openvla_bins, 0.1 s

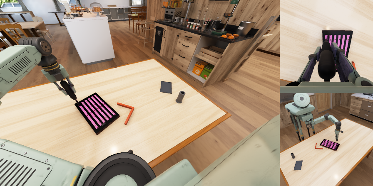R -422 -15 554, -1 71 71, 68 -52 52, 31. Base. Head -26 45. Camera 551, 0 -71 -71

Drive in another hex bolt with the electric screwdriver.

128 128 128 128 128 128 1 128 128 128 128 128
